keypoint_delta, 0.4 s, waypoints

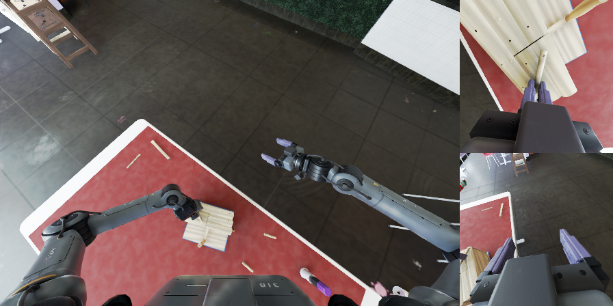R 187 626 263, -60 53 60, 71 0 71, 94. L -178 854 13, 0 100 0, -85 0 -53, 11. Base. Head 0 69. Camera 1018, 0 93 36, 100 0 0

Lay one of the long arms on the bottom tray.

R500500500 L500503499504500503497500498 B500500500 E500500
